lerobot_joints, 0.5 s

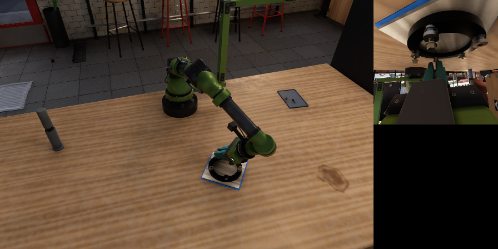R joints 3 62 33 69 -83 135 -57, 386 56 50, -62 -40 -67, 62 -78 -11, 10. Camera 1023 -227 782, -74 19 -65, 26 96 -2
{"j1.pos": 2.9, "j2.pos": 62.2, "j3.pos": 33.3, "j4.pos": 69.4, "j5.pos": -83.3, "j6.pos": 134.6, "j7.pos": -56.9, "grip.pos": 11}

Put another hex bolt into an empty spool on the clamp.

{"j1.pos": 2.8, "j2.pos": 63.2, "j3.pos": 33.1, "j4.pos": 68.8, "j5.pos": -83.2, "j6.pos": 133.9, "j7.pos": -56.4, "grip.pos": 7}
